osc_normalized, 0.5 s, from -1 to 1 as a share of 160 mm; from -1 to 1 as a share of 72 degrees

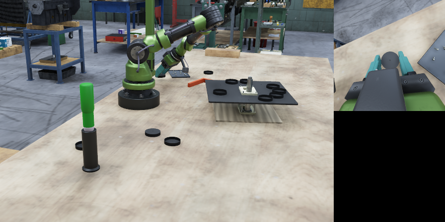R -33 371 43, -66 17 -73, 25 97 0, 51. Camera 563 -1418 504, -28 90 -33, 95 30 1

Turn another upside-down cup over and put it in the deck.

[0.450, -0.038, 0.255, -0.090, -0.343, -0.002, 0.13]
